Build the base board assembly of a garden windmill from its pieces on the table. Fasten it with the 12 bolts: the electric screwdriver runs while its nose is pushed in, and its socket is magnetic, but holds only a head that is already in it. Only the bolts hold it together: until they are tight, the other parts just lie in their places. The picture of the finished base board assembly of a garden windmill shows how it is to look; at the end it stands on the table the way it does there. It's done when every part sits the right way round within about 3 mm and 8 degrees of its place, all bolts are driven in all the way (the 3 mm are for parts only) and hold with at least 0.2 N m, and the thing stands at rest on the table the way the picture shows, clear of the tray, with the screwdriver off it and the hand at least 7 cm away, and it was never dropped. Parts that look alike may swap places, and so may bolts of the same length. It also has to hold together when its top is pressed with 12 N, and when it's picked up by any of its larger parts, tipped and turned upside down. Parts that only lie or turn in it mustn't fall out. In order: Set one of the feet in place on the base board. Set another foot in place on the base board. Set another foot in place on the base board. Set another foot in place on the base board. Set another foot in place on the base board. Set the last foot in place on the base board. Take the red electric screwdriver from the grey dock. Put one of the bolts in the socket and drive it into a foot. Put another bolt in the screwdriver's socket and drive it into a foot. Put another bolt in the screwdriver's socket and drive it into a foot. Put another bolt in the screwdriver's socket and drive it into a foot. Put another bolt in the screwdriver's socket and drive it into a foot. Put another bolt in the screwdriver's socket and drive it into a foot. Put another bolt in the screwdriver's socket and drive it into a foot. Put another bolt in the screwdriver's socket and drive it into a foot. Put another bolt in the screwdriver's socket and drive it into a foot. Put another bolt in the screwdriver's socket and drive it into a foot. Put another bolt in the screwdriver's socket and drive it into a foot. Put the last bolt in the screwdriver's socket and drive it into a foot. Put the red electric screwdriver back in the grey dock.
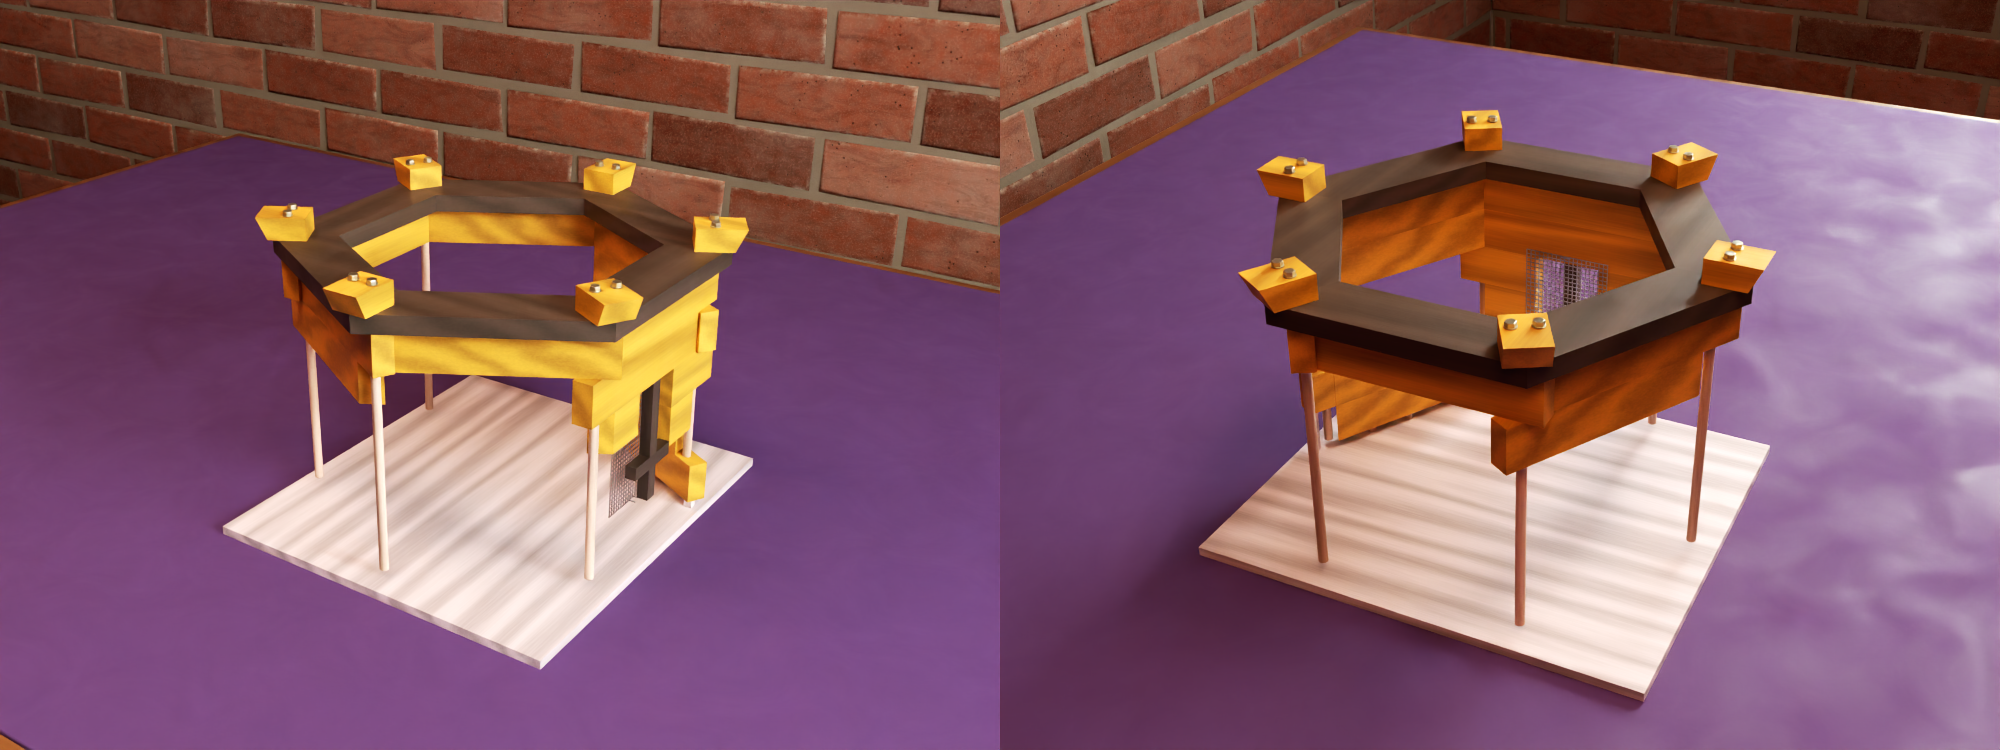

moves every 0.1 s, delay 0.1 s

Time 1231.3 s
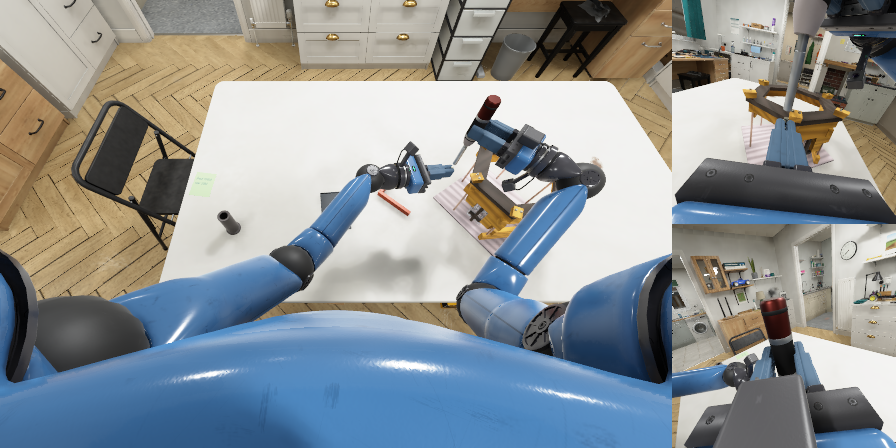C564 R571613366423498563563501577029e569645273 L573653365598510518518500402002e470636289 E500564

hold
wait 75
L500499499
L500497500
L500495501
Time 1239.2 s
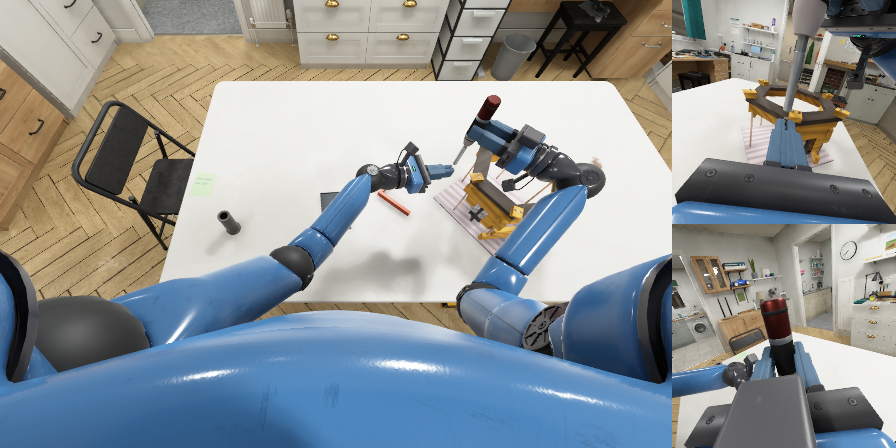C564 R571613366423498563563500577029e569645273 L573653365598509518518500402002e470636289 E500564

L500494501
L500495500
L500496499
L500496498
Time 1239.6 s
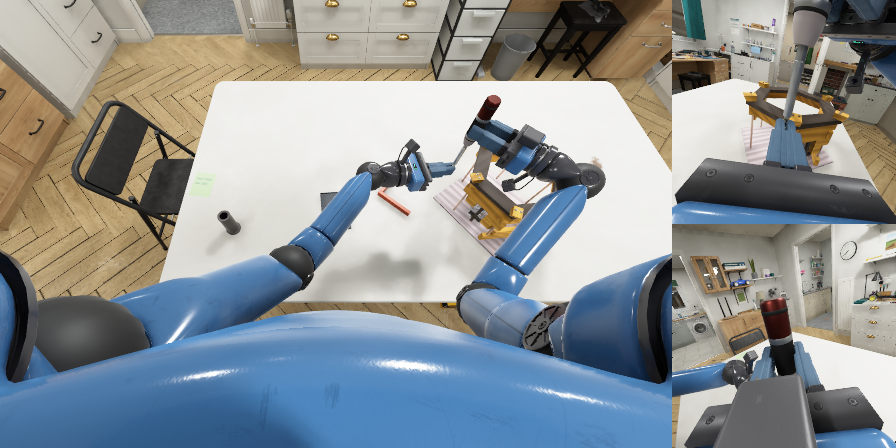C564 R571613366423498563563500577029e569645273 L573651365598510518518500402002e470636290 E500564

L500496499
L500496500
L500495500
L500494500
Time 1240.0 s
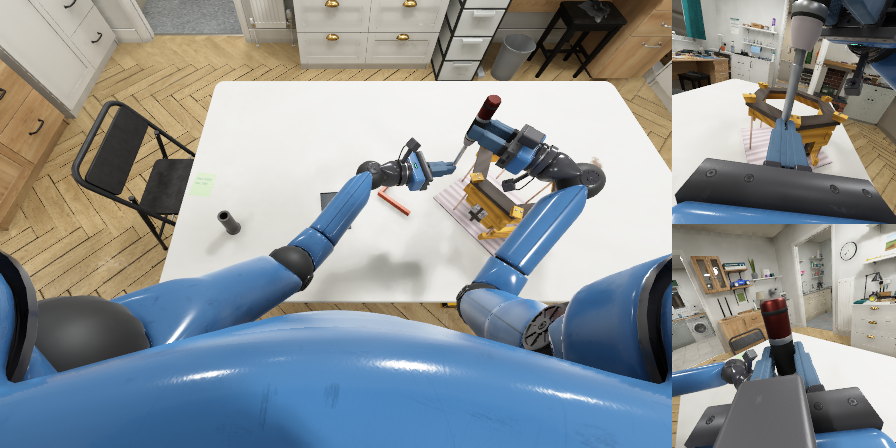C564 R571613366423498563563500577029e569645273 L573650365598510518518500402002e470636289 E500564

L500494500
L499495500
L499495500
hold
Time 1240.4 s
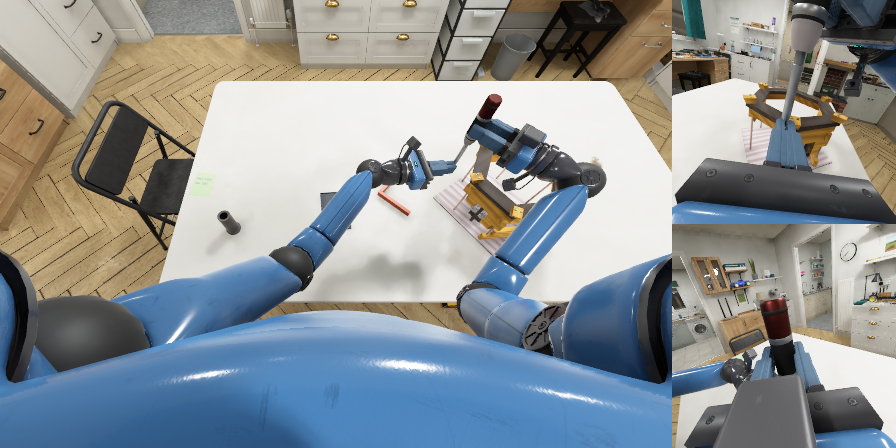C564 R571612366423497563563500577029e569645273 L573649365598510518518500402002e470636289 E500564

L500495500
hold
hold
hold
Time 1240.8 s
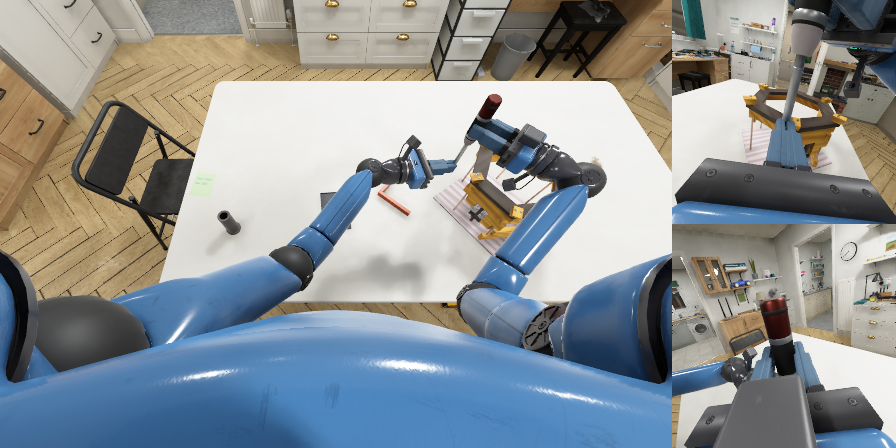C564 R571612366423497563563500577029e569645273 L573648365598510518518500402001e470636289 E500564

L500499499
L500500499
L500501499
L500501499
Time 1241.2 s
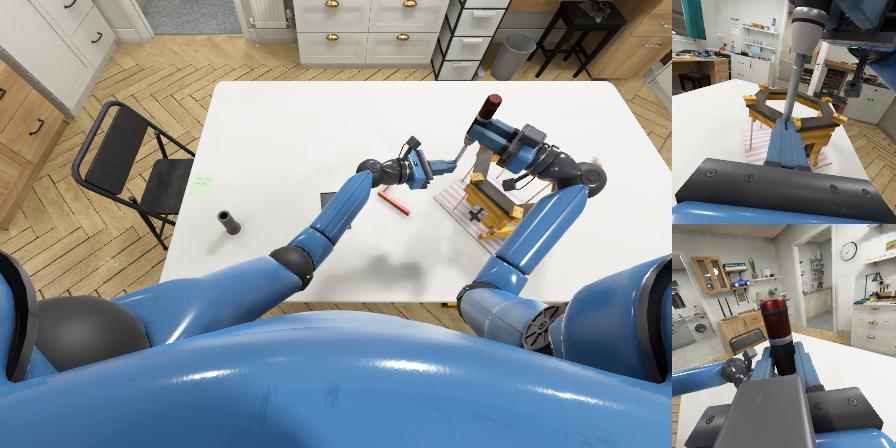C564 R571613366423497563563500577029e569645273 L573649365598510518518500402001e470636289 E500564

L500501499
hold
hold
hold
hold
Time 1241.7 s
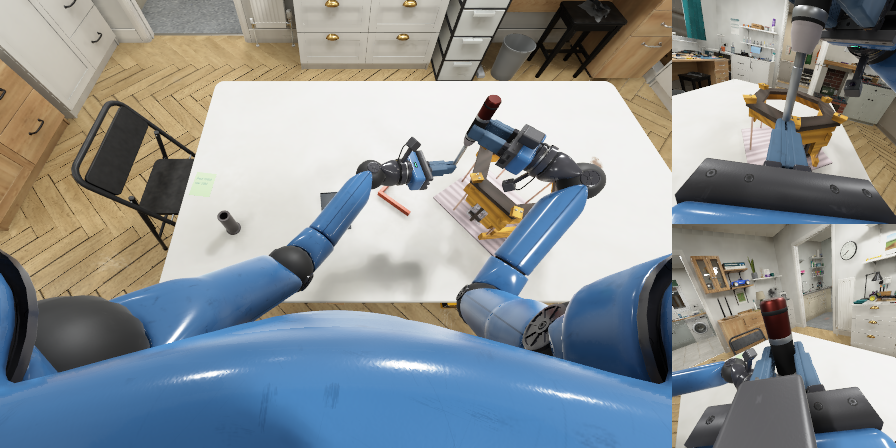C564 R571613366423498563563501577029e569645273 L573649365598510518518500402001e470636289 E500564

R499500500500500500500
hold
hold
hold
hold
R500499500
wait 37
L500499500500500500514
L500499500500500500508
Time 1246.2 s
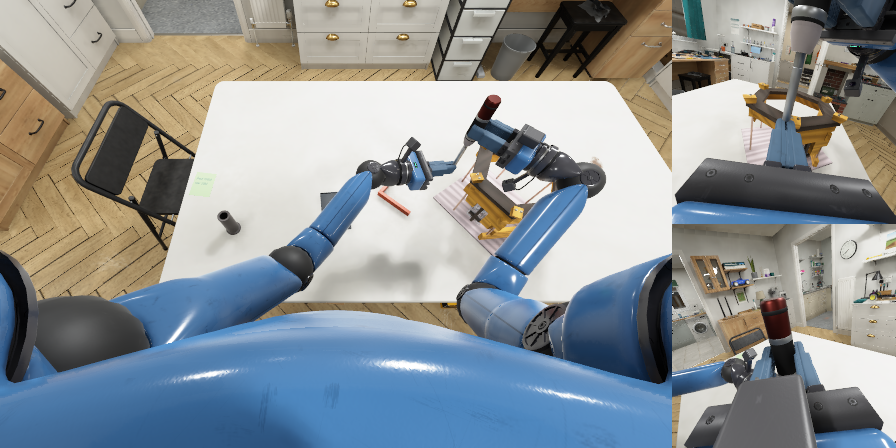C564 R571613366423498563563501577029e569645273 L573650365598510518518500402001e470636289 E500564

hold
hold
hold
hold
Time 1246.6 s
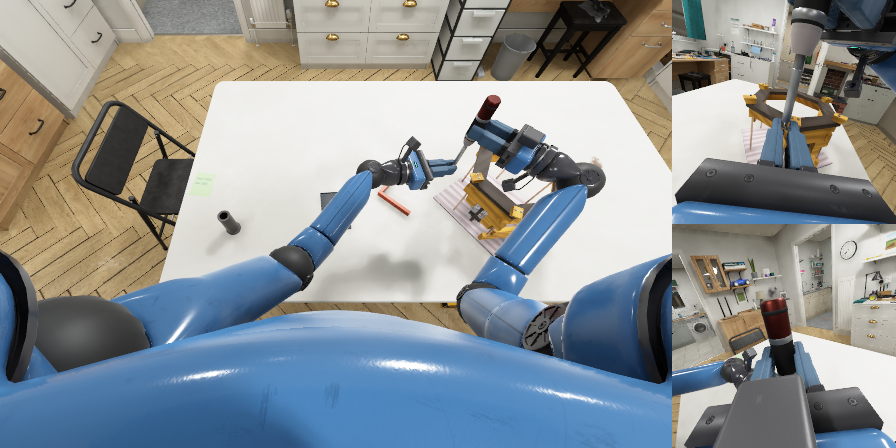C564 R571613366423498563563501577029e569645273 L573649365598510518518500402010e470636289 E500564

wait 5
L498500499
L496499498
R503499502500502500500 L492498498
R508498506501504500500 L488498498
R517497514501508500500 L482497499501498500500
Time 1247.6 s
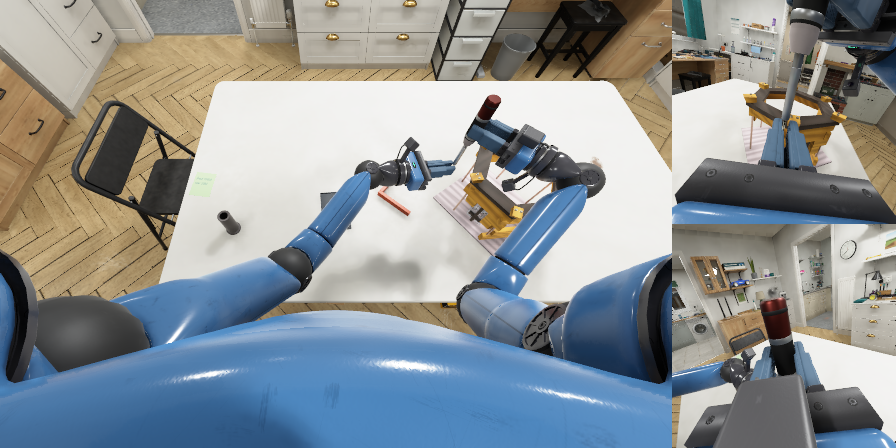C564 R572613367423498564564501577029e569645273 L571649365598510518518500402008e468637288 E500564

R527496522501513501500 L476496499501496501500
R534496528501517501500 L468494503501493502500
R539496532501519501500 L460493507502491502500
R541496533500519500500 L454493509503488503500
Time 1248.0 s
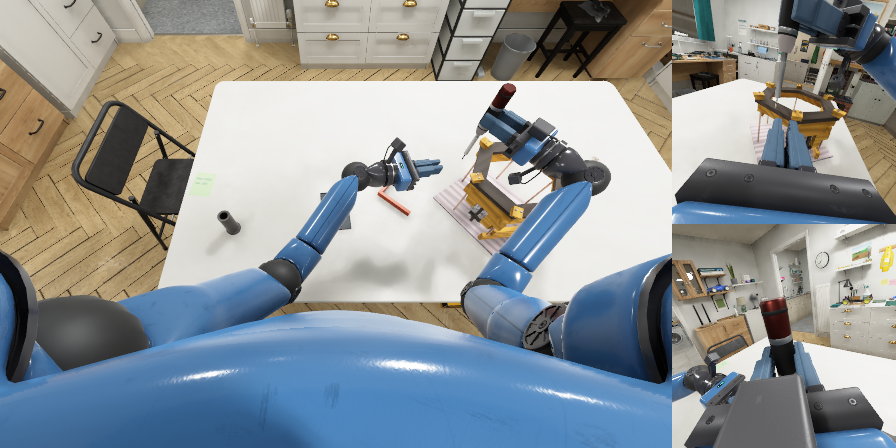C564 R580612374433497574574501567029e572644275 L563648365597511522523501403008e462642283 E500564

R541497532499519499500 L450493511503486503500
R535501527499516499500 L448492511503486503500
R526504521499512500500 L448491511503486503500
R516507513500508500500 L448492511502485504500
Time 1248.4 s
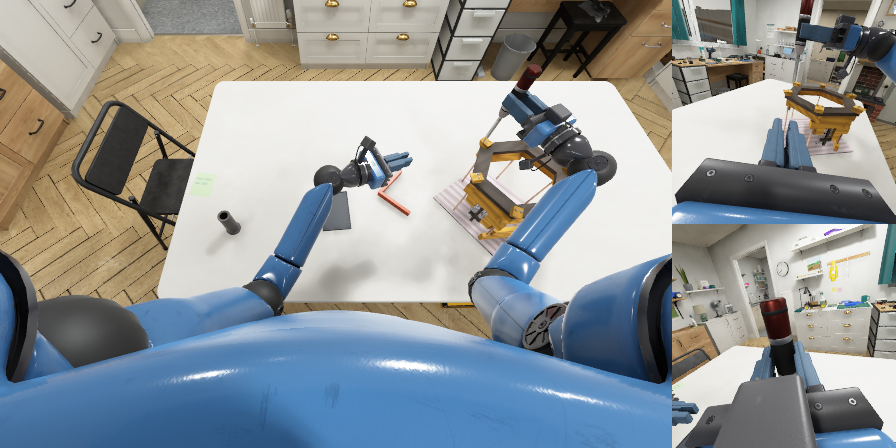C564 R598612388456497590590500544029e576641280 L542645369590514541540506409008e452647273 E500564

R507508506500504500500 L447493510503485504500
R502507502 L446492510503486503500
R501504500 L446491510503486503500
L446492510503485504500
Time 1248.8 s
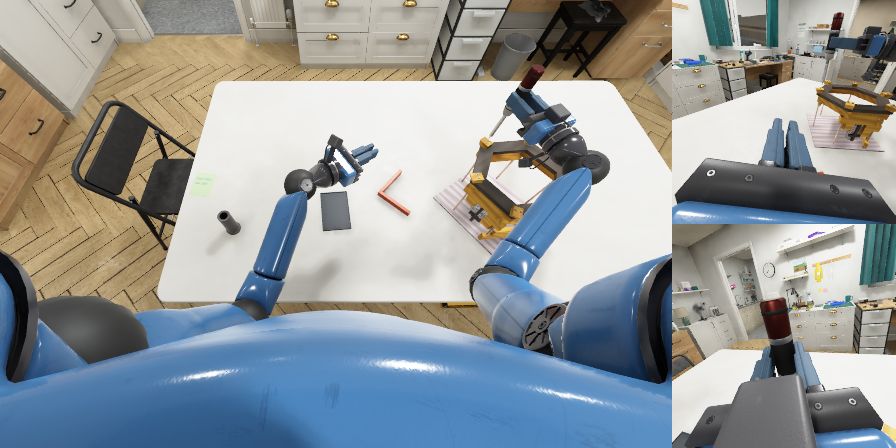C564 R604615394465498593594501535029e576641280 L519642373578517560559513420008e445650264 E500564

R500500500 L445492508503485504500
L446492504503485504500
L447492500503485504500
L448490495503486504500
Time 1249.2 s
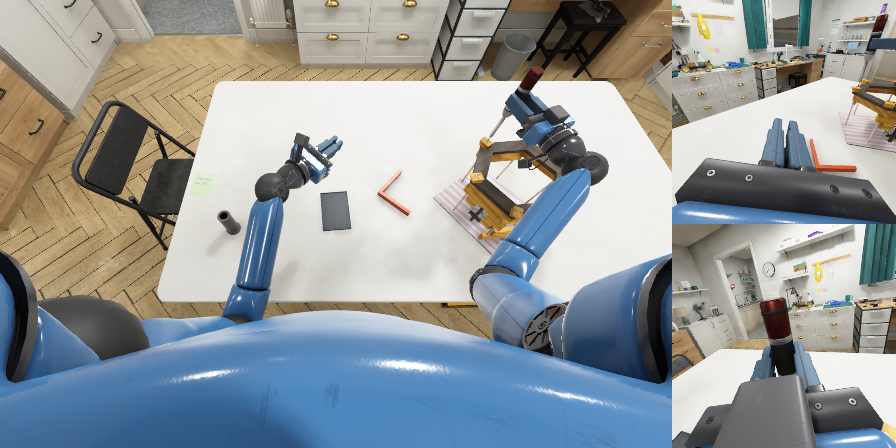C564 R604616394465498594594501535029e576641280 L492638377560518578575520437008e442651256 E500564

L448488492503486504500
L448488490503485503500
L449488489503485503500
L448488488503485504500
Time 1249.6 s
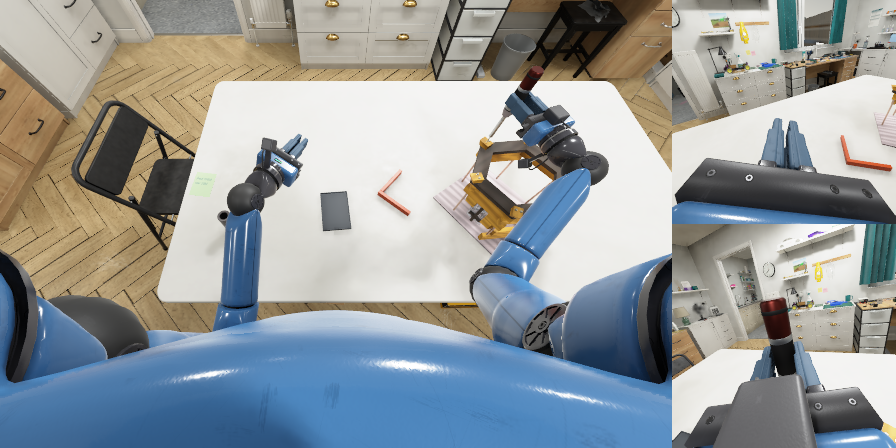C564 R604616394465498593594501535029e576641280 L469633374541518590586527456008e440652247 E500564

L448488488502485504500
L447488489502485504500
L446488489503485504500
L446488488503485504500
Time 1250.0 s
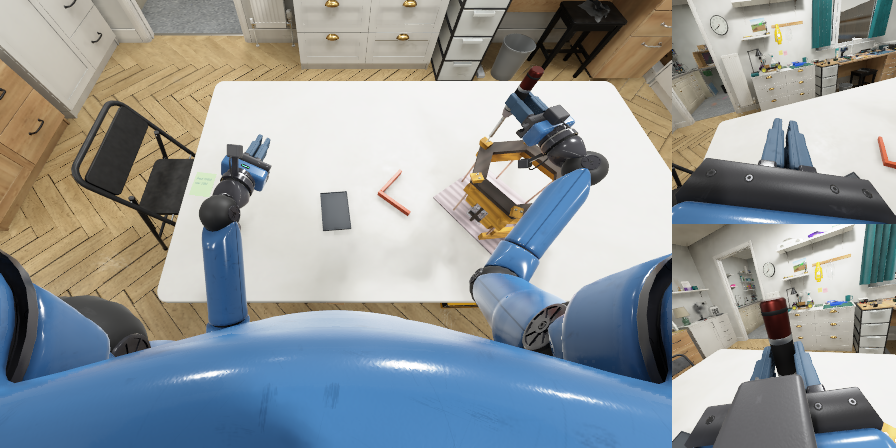C564 R604616394465498593594501535029e576641280 L446628369519516597591533476008e440652239 E500564

L446488488503485504500
L446488488503485504500
L446488487503485504500
L446488487503485504500
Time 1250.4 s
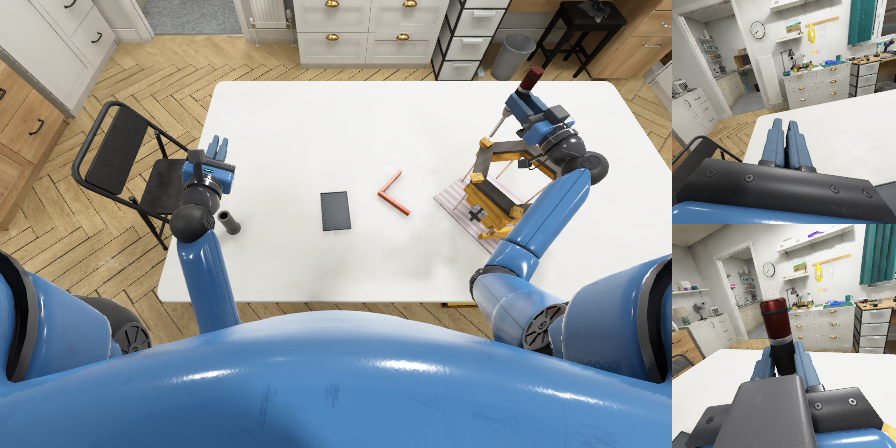C564 R604616394465498594594501535029e576641280 L423622363497512599592539498008e443651236 E500564

L446487487503485504500
L446487487503485504500
L446487487502485504500
L446486487502485504500
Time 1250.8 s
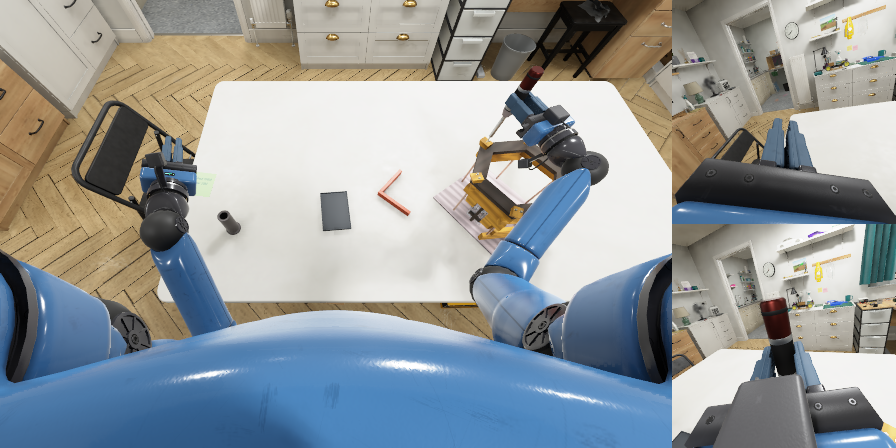C564 R604616394465498594594501535029e576641280 L402617358477507597588543517008e444651237 E500564

L446485488503485504500
L445486488503485504500
L446488487503485504500
L447489486503485503500
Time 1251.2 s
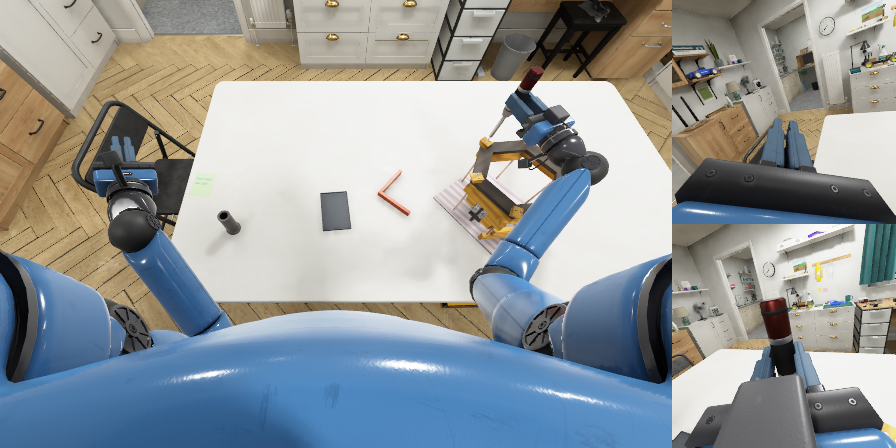C564 R604616394465498594594501535029e576641280 L379611352457502590580547537008e442652243 E500564

L449488486503485503500
L453487486502486504500
L458489487502488503500
L469492490502491502500
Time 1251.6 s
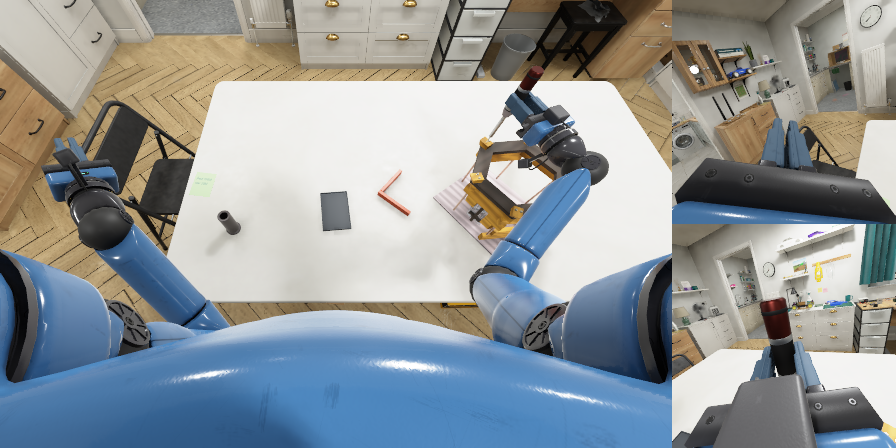C564 R604616394465498594594501535029e576641280 L355605345436495577565550557008e437652250 E500564

L480495494501494502500
L490498498
L496499499500499500500
hold
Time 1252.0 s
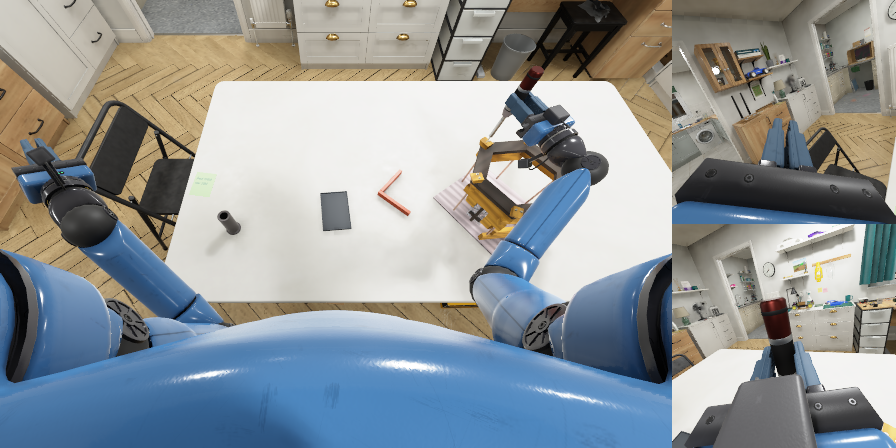C564 R604616394465498594594501535029e576641280 L345603342430492571558550564008e433652253 E500564

hold
hold
hold
hold
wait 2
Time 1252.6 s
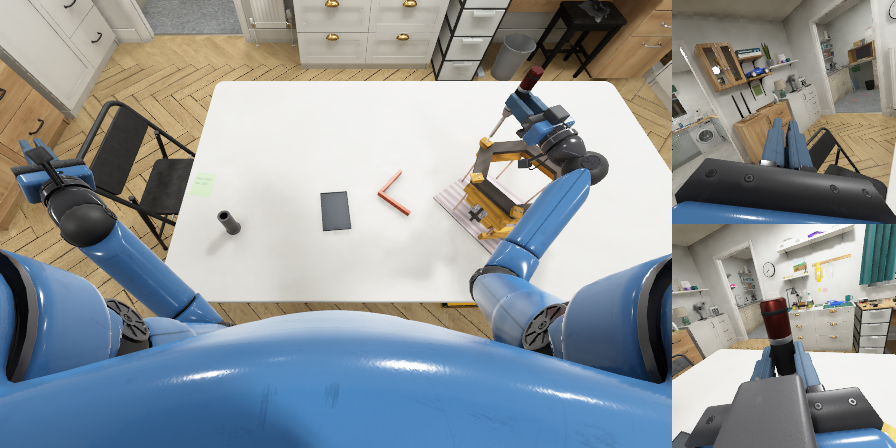C564 R604616394465498594594501535029e576641280 L345603342430492571558550564008e433652253 E500564

hold
hold
hold
hold
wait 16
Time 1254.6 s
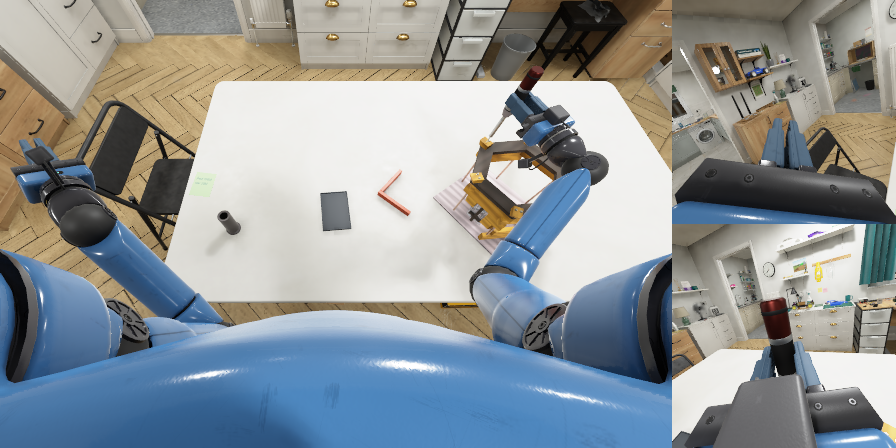C564 R604616394465498594594501535029e576641280 L345603342430492571558550564008e433652253 E500564

hold
hold
hold
hold
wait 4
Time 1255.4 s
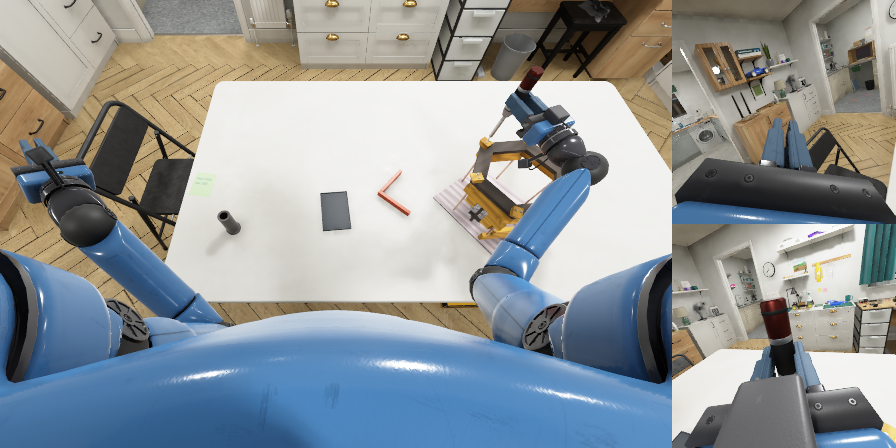C564 R604616394465498594594501535029e576641280 L345603342430492571558550564008e433652253 E500564

hold
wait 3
R500500500
R500501500
hold
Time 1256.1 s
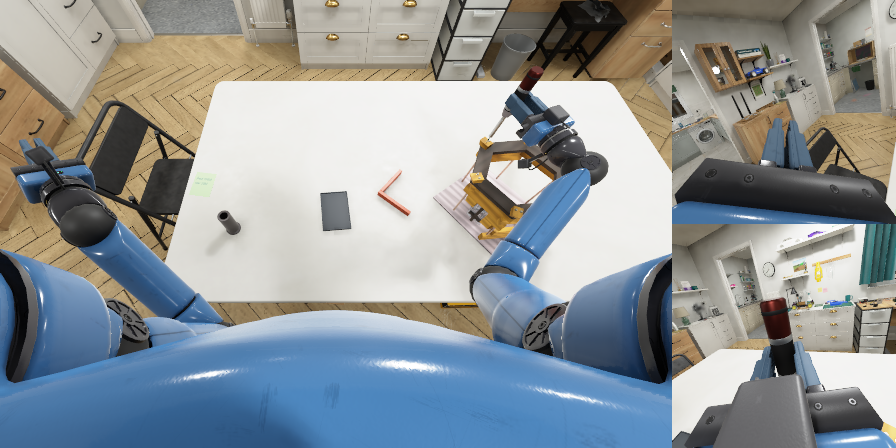C564 R604616394465498594594501535029e576641280 L345603342430492571558550564008e433652253 E500564

R500501499
hold
R500501500
hold
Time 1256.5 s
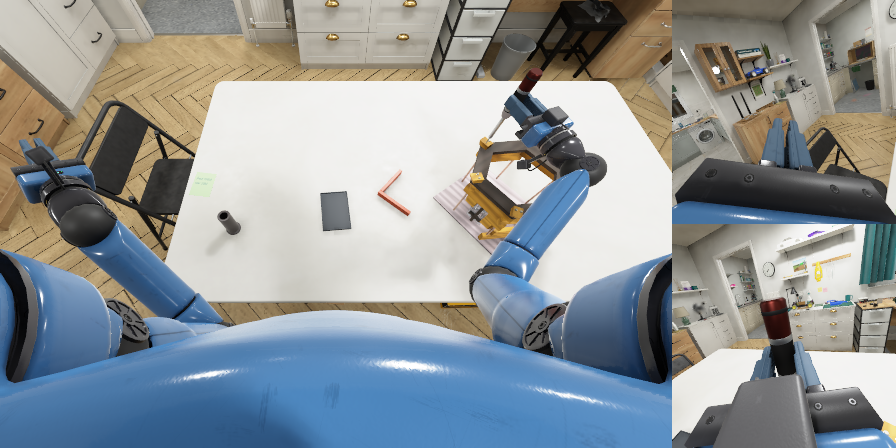C564 R604617394465498594594501535029e576641280 L345603342430492571558550564008e433652253 E500564

R500500499
R500500499
hold
R500500500
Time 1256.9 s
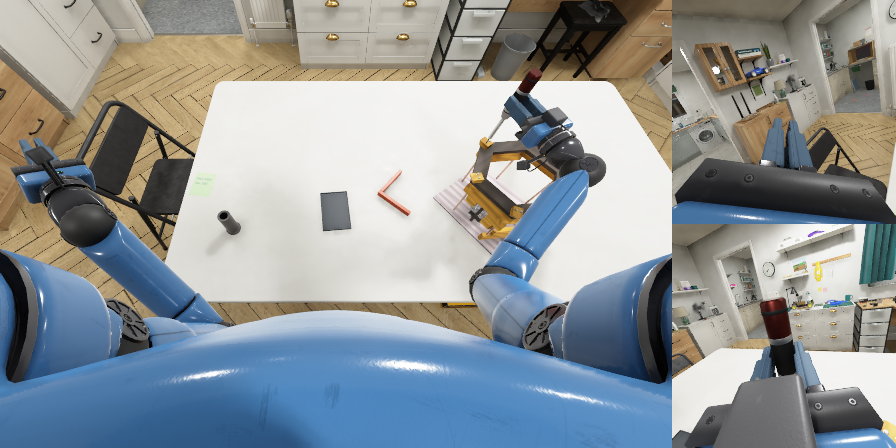C564 R605618394465498594594501535029e576641280 L345603342430492571558550564008e433652253 E500564

hold
hold
hold
hold
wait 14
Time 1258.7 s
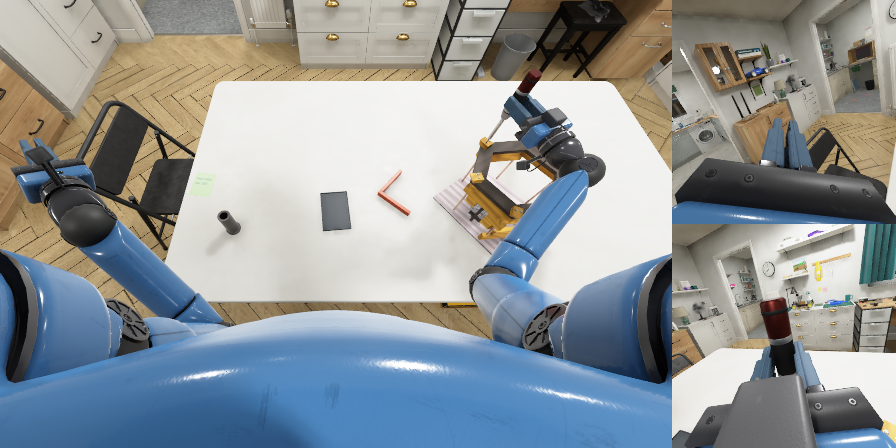C564 R605618394465498594594501535029e576641280 L345603342430492571558550564008e433652253 E500564

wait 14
R499500499
R499502499
R500503499
R500503500
R500503500
